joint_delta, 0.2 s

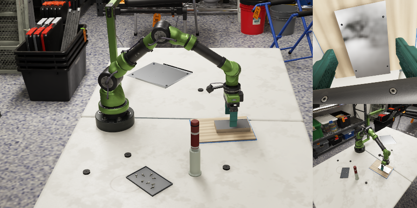R joints 10 42 8 83 -24 65 -27, 498 -38 59, 1 1 -100, -16 99 1, 94. Camera 422 -1718 1019, -12 87 -47, 99 11 -4

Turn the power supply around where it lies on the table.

R500506500506503485506500
